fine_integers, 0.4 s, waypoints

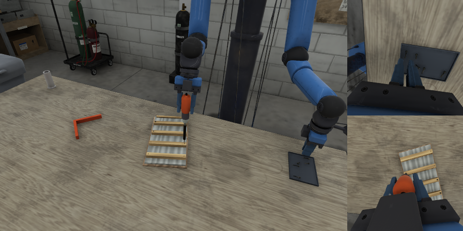R 588 -74 198, 34 7 -94, 28 -96 3, 39. L 440 385 49, -13 -1 -99, 99 2 -13, 12. Base. Camera 1239 183 665, -74 -35 -58, -43 90 1
58846,-7403,19839,-30352,-4362,-5574,3865,43963,38522,4945,-21369,-21807,1421,1245,0,0,0

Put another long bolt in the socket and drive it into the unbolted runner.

58857,-7105,19126,-30313,-4207,-5563,115,43953,38435,4945,-21237,-21978,1410,1245,9,-34,-3
